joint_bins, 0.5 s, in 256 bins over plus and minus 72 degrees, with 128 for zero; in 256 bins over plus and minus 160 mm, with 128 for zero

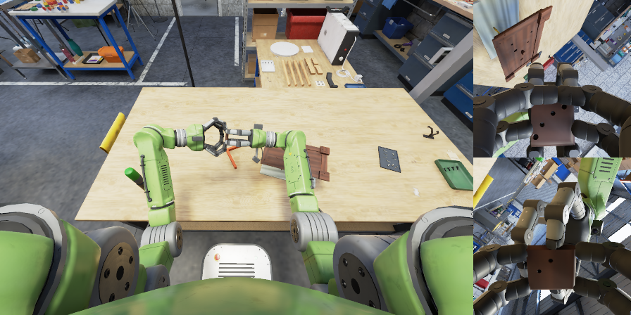R joints 1 -21 75 42 128 -108 -93, 494 48 309, 3 100 7, -69 -3 73, 37, tips 18 -27 130, 18 26 129, -18 26 130, -18 -27 130. L joints 11 -13 44 94 108 -115 -155, 505 42 294, 31 -90 -31, 71 0 70, 0, tips 18 9 129, 18 -1 129, -18 -24 129, -18 26 130. Torso joints 696. Base. Camera 103 1 769, 55 0 -84, 1 -100 0

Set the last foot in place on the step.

128 128 128 128 128 128 128 44 128 128 128 128 128 128 128 128 128 128 128 128 128 128 128 128 128 128 128 90 128 157 138 128 87 144 128 101 140 128 154 140 128 128 128 128
